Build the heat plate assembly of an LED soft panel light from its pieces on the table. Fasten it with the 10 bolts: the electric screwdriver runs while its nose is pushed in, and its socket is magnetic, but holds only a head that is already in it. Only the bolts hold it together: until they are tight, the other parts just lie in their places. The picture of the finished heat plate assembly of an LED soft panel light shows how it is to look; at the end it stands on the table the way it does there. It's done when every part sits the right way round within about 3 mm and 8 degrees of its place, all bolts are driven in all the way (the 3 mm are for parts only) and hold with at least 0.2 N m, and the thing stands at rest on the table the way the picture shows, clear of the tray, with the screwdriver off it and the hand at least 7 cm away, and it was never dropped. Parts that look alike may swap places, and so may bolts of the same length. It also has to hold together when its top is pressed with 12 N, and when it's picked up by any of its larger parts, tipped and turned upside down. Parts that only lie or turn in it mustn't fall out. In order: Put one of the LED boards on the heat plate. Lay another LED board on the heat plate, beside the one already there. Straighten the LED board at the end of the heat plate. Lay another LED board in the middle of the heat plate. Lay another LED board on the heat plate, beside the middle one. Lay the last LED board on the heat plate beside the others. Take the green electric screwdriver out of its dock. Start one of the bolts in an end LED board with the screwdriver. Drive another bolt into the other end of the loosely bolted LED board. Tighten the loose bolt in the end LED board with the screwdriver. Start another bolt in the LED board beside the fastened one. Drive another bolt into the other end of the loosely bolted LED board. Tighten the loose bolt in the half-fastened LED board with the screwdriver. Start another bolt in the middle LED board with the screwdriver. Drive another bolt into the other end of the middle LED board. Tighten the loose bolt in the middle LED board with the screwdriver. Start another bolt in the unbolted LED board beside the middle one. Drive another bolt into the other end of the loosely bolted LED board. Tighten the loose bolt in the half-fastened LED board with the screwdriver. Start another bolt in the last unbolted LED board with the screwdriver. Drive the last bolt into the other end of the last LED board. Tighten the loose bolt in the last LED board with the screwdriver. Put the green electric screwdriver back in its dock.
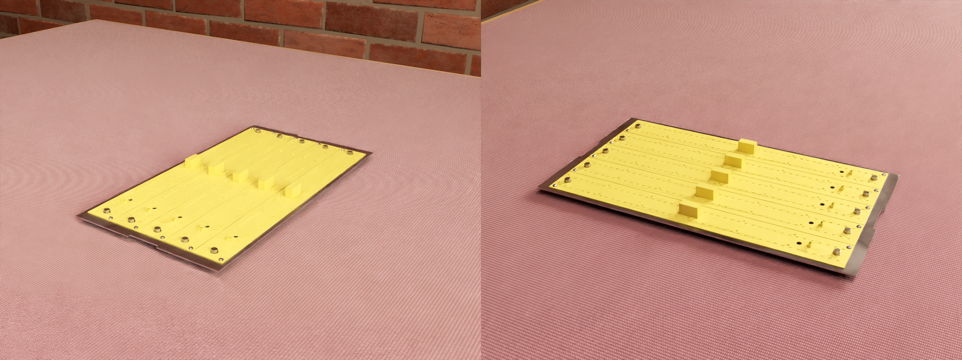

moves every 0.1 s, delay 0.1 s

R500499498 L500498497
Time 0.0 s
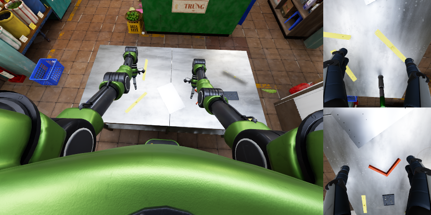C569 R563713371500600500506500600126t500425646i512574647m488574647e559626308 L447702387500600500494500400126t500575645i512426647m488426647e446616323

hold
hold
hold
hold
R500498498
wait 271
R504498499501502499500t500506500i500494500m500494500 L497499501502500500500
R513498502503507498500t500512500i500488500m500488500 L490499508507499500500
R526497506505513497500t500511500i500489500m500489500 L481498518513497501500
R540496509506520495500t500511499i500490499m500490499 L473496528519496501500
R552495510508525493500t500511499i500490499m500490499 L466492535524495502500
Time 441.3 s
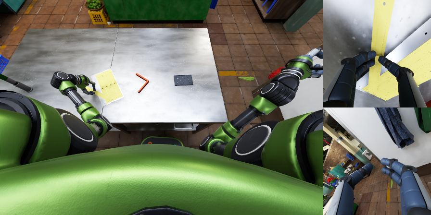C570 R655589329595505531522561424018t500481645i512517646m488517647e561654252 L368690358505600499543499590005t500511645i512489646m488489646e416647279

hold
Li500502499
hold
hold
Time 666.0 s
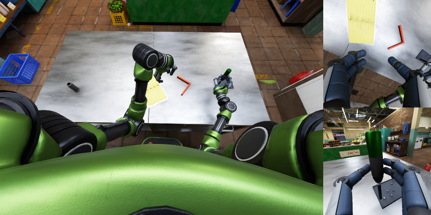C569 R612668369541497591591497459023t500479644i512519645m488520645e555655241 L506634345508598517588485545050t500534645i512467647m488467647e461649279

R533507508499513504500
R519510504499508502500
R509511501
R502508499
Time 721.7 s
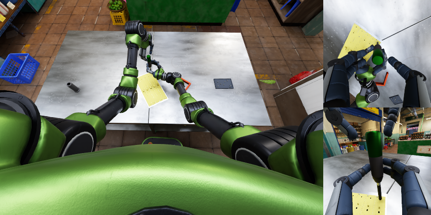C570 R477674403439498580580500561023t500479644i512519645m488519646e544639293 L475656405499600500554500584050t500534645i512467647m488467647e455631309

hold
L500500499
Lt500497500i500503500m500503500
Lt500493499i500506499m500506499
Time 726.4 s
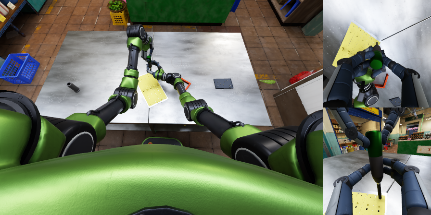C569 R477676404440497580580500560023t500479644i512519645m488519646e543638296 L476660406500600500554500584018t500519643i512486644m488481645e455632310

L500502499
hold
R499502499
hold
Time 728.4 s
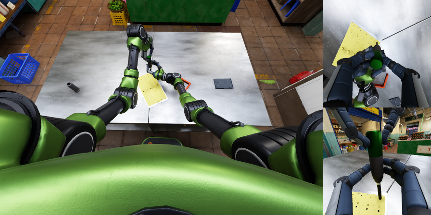C570 R477675404440497580580500560023t500479644i512520645m488519646e543638295 L476660406500600500554500584019t500519643i512486644m488481645e455632309

Lt500502500i500497500m500498500
Lt500503500i500497500m500497500
Lt500507500i500490500m500494500
Lt500507501i500488501m500493501
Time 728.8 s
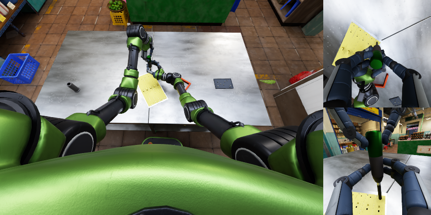C570 R477675404440497580580500561023t500479644i512519645m488519646e543638295 L476660405500600500554500584026t500523644i512482645m488477645e455632309

Lm500495501
Lt500503501i500495501
hold
hold
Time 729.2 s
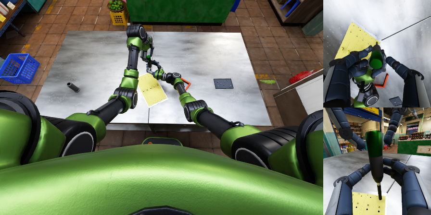C570 R477675404439497580580500561023t500479644i512519645m488519646e543638295 L476660405500600500554500584040t500529645i512472646m488472646e455632309

hold
hold
Lm500499500
hold
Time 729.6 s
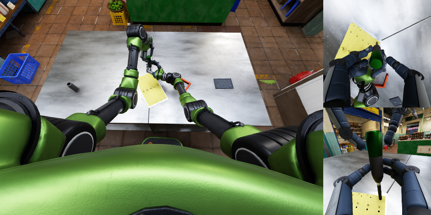C570 R477675404439497580580500561023t500479644i512519645m488519646e543638295 L476660405500600500554500584041t500529645i512471646m488472646e455632309

hold
hold
hold
hold
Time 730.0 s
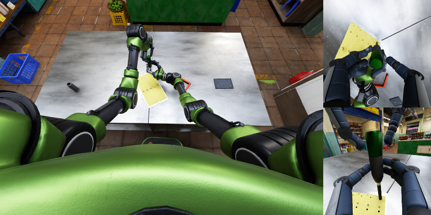C570 R477675404439497580580500561023t500479644i512519645m488519646e543638295 L476660405500600500554500584041t500529645i512471646m488471646e455632309

hold
hold
hold
hold
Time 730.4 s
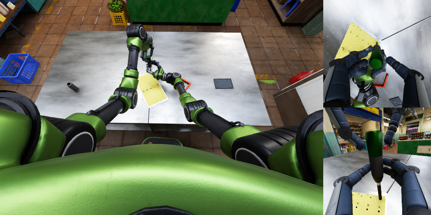C570 R477675404439497580580500561023t500479644i512519645m488519646e543638295 L476660405500600500554500584041t500529645i512471646m488471646e455632309

hold
hold
hold
hold
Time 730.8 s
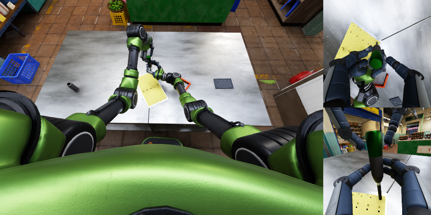C570 R477675404439497580580500561023t500479644i512519645m488519646e543638295 L476660405500600500554500584041t500529645i512471646m488471646e455632309

hold
hold
hold
hold
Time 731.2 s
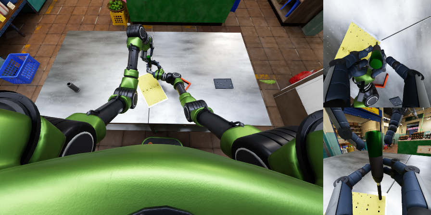C570 R477675404439497580580500561023t500479644i512519645m488519646e543638295 L476660405500600500554500584041t500529645i512471646m488471646e455632309

hold
hold
hold
hold
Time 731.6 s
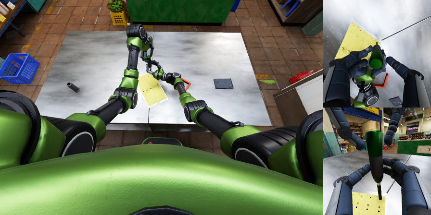C570 R477675404439497580580500561023t500479644i512519645m488519646e543638295 L476660405500600500554500584041t500529645i512471646m488471646e455632309

hold
hold
hold
hold
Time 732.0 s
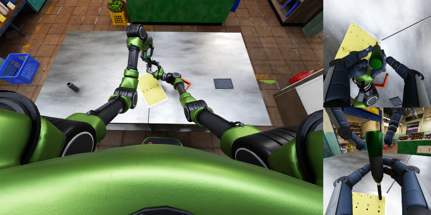C570 R477675404439497580580500561023t500479644i512519645m488519646e543638295 L476660405500600500554500584041t500529645i512471646m488471646e455632309

Rt500517494
hold
hold
hold
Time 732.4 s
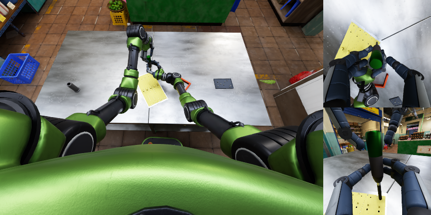C570 R477675404439497580580500561023t500479644i512519645m488519646e543638295 L476660405500600500554500584041t500529645i512471646m488471646e455632309

hold
hold
hold
hold
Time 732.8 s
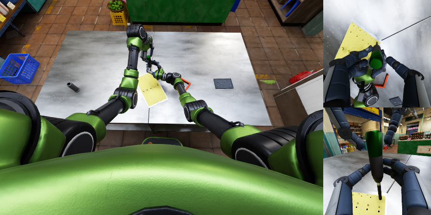C570 R477675404439497580580500561023t500479644i512519645m488519646e543638295 L476660405500600500554500584041t500529645i512471646m488471646e455632309

hold
hold
hold
hold
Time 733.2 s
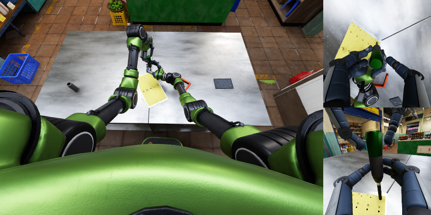C570 R477675404439497580580500561023t500479644i512519645m488519646e543638295 L476660405500600500554500584041t500529645i512471646m488471646e455632309

hold
hold
hold
hold
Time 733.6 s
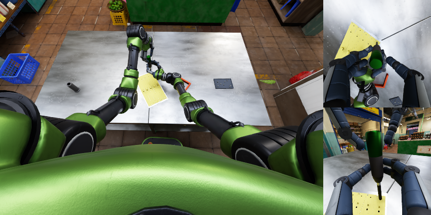C570 R477675404439497580580500561023t500479644i512519645m488519646e543638295 L476660405500600500554500584041t500529645i512471646m488471646e455632309

hold
L500498499t500504500i500496500m500496500
L500490499t500505500
R500500498500500499500 L499478499
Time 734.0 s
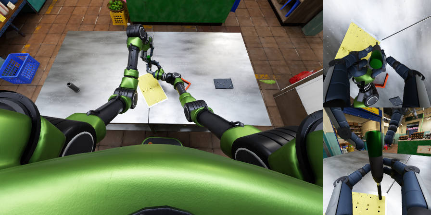C570 R477675404439497580580500561023t500479644i512519645m488519646e543638295 L476660405500600500554500584045t500531645i512469646m488469646e455632309

R495501494504500494500 L499464500503500500500
R488501490509500488500 L500454500505500500500
R484502486512500484500 L500451501508500499500
R482503484514500482500 L500453502509500499500
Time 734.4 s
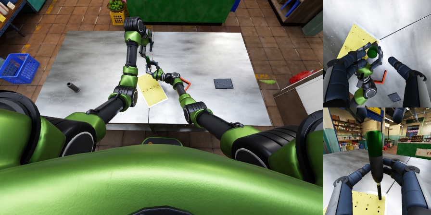C570 R476675403439497579579493560023t500479644i512519645m488519646e543639292 L476650406500600503554497584050t500534645i512468646m488467646e455630311

R483505484514500481500 L501461503509500498500
R483506485514500482500 L502468503508500499500
R487504488510500487500 L502479502506500499500
R492501492
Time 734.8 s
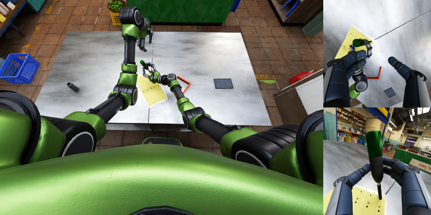C570 R469677397439497579574464556023t500479644i512519645m488519646e542643286 L476635407502599514554487583050t500534645i512467646m488467646e455629313

R495497495502500497500
R496493496 L501499499
R497492496
R498494497
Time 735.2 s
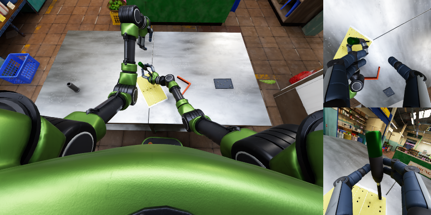C570 R467677396439498579572459555023t500479644i512519645m488519646e541644283 L476633408502599516554485583050t500534645i512467646m488467646e455629312

Ri500486495
R500498499
hold
hold
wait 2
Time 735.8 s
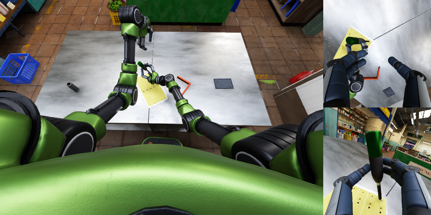C570 R467676395439498579572459555023t500479644i512519645m488519646e541645283 L476633407502599516554485583050t500534645i512467646m488467646e455629312

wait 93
L501499498
R502491497 L503499491500503500500
R505482493499500501500 L507500482500506501500
R514480483498499503500 L513500468501511501500
R524485471496497505500 L519500456501515501500
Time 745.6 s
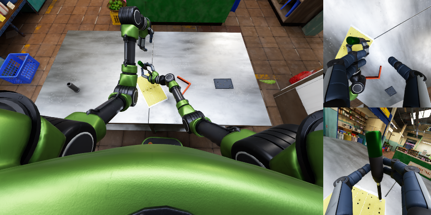C570 R467674395439498579573459555023t500479644i512519645m488519646e542645281 L477634405502599516556485582050t500534645i512467646m488467646e455630311

R534491460494496507500 L525499448501518502500
R538493453493495508500 L528499444501519502500
R539494451493495509500 L530499443501520502500
R539493451493495509500 L530500442501521502500
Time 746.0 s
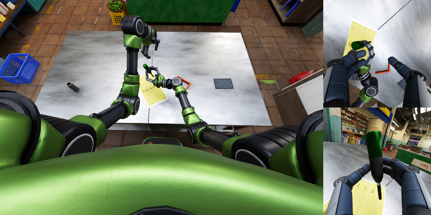C570 R479670381435499576573469562023t500479644i512519645m488519646e548651269 L486634387504598518573485567050t500534645i512467646m488467646e457637303

R539494452493495509500 L530500441501521502500
R539495451492495509500 L529500439501521502500
R539497451492496509500 L528500441501520502500
R539498451493496509500 L526500444500520502500
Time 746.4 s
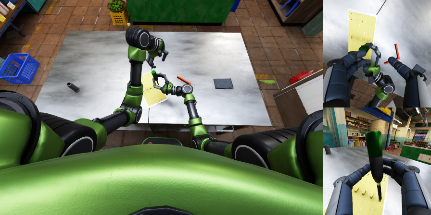C570 R492668365431500572571483568023t500479644i512519645m488519646e554655253 L496634368506598519587486547050t500534645i512467646m488467646e459643293

R536498455493496508500 L523500451500518501500
R531497459494496508500 L520501457500516501500
R525499466495496507500 L516500464500513501500
R520503473496497505500 L512500470500510501500
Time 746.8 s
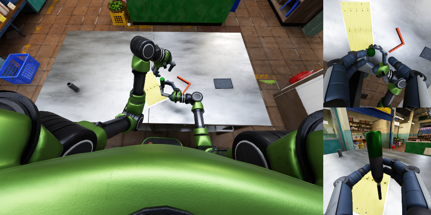C569 R504667350428499569569495572023t500479644i512519645m488519646e556655240 L504634352507598518595487528050t500534645i512467646m488467646e461646285

R513508483i500487496 L508498480500507500500
R506511491499499502500
R501510497
Ri500486495
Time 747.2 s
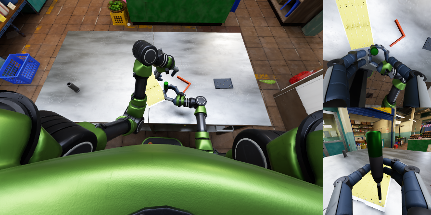C569 R508670345427498568568500573023t500479644i512519645m488519646e555655235 L506634346508598518597488520050t500534645i512467646m488467646e461648282

hold
hold
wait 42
R499501500
R499504501
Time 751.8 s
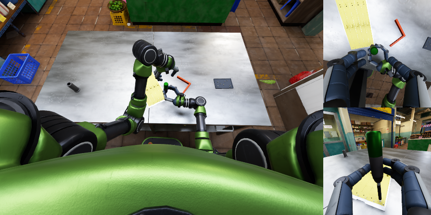C569 R508671345426498568568500574023t500479644i512519645m488519646e555655236 L507634346509598518597488520050t500534645i512467646m488467646e461648282

R499505501
R499504500
R499502499
R499502498
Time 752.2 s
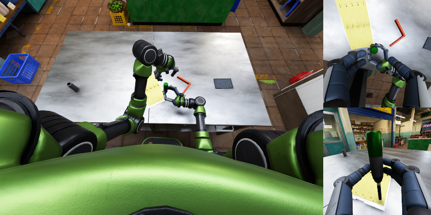C569 R508673345426498568568500574023t500479644i512519645m488519646e555655236 L507634346509598518597488520050t500534645i512467646m488467646e461648282

hold
R500502498
hold
R500501499
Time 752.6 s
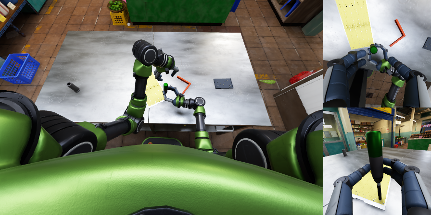C569 R508674345426498568568500574023t500479644i512519645m488519646e555655236 L507634346509598518597488520050t500534645i512467646m488467646e461648282

R499501499
R499502499
hold
hold
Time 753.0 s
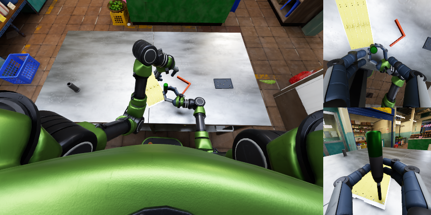C569 R508674345426498568568500574023t500479644i512519645m488519646e555655237 L507634346509598518597488520050t500534645i512467646m488467646e461648282

hold
hold
hold
hold
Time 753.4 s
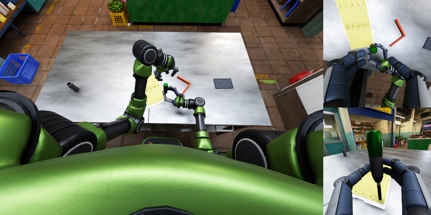C569 R508674345426498568568500574023t500479644i512519645m488519646e555655237 L507634346509598518597488520050t500534645i512467646m488467646e461648282

hold
hold
hold
hold
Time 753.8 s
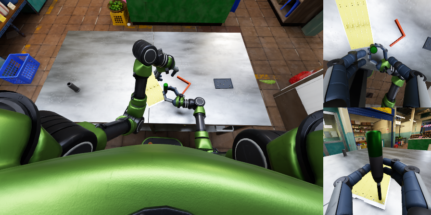C569 R508674345426498568568500574023t500479644i512519645m488519646e555655237 L507634346509598518597488520050t500534645i512467646m488467646e461648282

hold
hold
hold
hold
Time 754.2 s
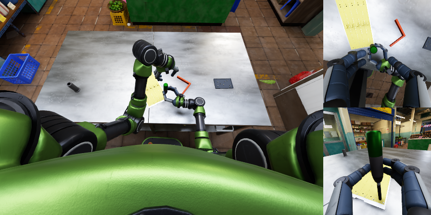C569 R508674345426498568568500574023t500479644i512519645m488519646e555655237 L507634346509598518597488520050t500534645i512467646m488467646e461648282

hold
hold
hold
hold
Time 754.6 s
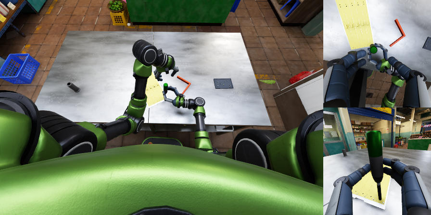C569 R508674345426498568568500574023t500479644i512519645m488519646e555655237 L507634346509598518597488520050t500534645i512467646m488467646e461648282

hold
hold
hold
hold
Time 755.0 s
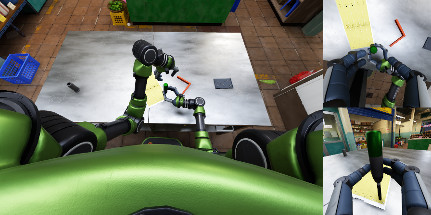C569 R508674345426498568568500574023t500479644i512519645m488519646e555655237 L507634346509598518597488520050t500534645i512467646m488467646e461648282

hold
hold
hold
hold
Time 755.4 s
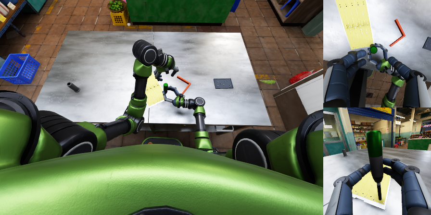C569 R508674345426498568568500574023t500479644i512519645m488519646e555655237 L507634346509598518597488520050t500534645i512467646m488467646e461648282

hold
hold
L499506500498500501500
L498515501495500503500
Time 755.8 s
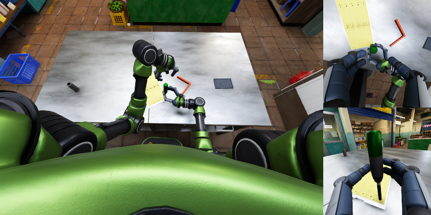C569 R508674345426498568568500574023t500479644i512519645m488519646e555655237 L507634346509598518597488520050t500534645i512467646m488467646e461648282

L498527502491500505500
L499535503488500506500
L500539503489500505500
L501538502491500504500
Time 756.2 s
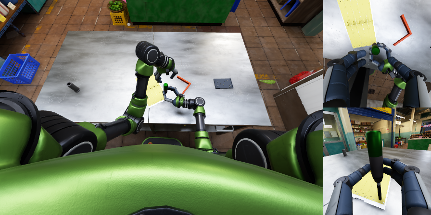C569 R508674345426498568568500574023t500479644i512519645m488519646e555655237 L506642346504600509598494521050t500534645i512467646m488467646e461648282

L501533500
L500529498497500501500
L499523498
L498519499
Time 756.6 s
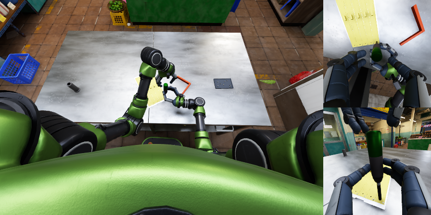C569 R508674345426498568568500574023t500479644i512519645m488519646e555655237 L506654347500600500598500521050t500534645i512467646m488467646e460649280

L499512500
hold
hold
Lt500499500i500501500m500501500
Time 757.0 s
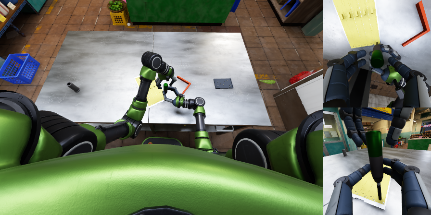C569 R508674345426498568568500574023t500479644i512519645m488519646e555655237 L506659347500600500598500522050t500534645i512467646m488467646e459650277

Lt500496500i500503500m500503500
Lt500484497i500511499m500512498
Lt500473491i500521495m500521494
Lt500473490i500522494m500522494
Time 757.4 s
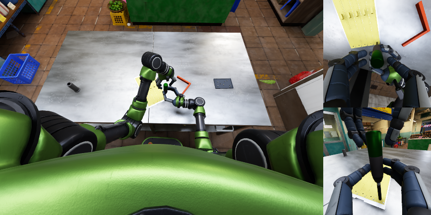C569 R508674345426498568568500574023t500479644i512519645m488519646e555655237 L506659347500600500598500522040t500528645i512471646m488471646e459650277

Li500516495m500516495
L499499499t500478490i500516495m500520494
Lm500520493
Lt500475489i500518494m500522492
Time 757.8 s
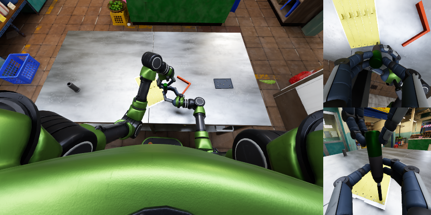C569 R507674345426498568568500574023t500478644i512519645m488519645e556655237 L506659347500600500598500522020t500518642i512483644m488480644e459650277

Lm500522492
hold
Lt500475488i500518493m500523492
hold
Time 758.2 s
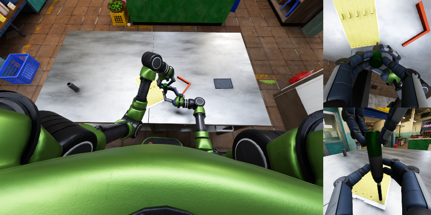C569 R507674345426498568568500574023t500478644i512519645m488519645e556655237 L506659347500600500598500522019t500518642i512483644m488480645e459650277

Lm500523491
Rt500518493
R501502499
R501504499 L499502499
